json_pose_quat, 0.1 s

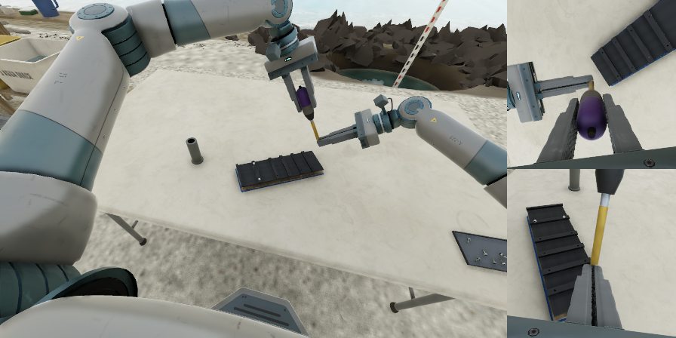R 685 -89 870, -1 81 -58, 100 1 0, 2. L 685 -10 1003, 1 -47 -88, -1 88 -47, 33. Base. Head 14 50. Camera 132 18 1336, 62 16 -77, 24 -97 0
{"right": {"position": [0.685, -0.089, 0.870], "rotation": [0.326, -0.625, -0.632, -0.321], "gripper": 0.002}, "left": {"position": [0.685, -0.010, 1.003], "rotation": [0.003, -0.006, 0.970, -0.242], "gripper": 0.033}, "base": [0.000, 0.000, 0.000], "head": [0.245, 0.873]}

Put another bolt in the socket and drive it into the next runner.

{"right": {"position": [0.687, -0.089, 0.872], "rotation": [0.327, -0.625, -0.631, -0.322], "gripper": 0.003}, "left": {"gripper": 0.000}, "head": [0.242, 0.874]}
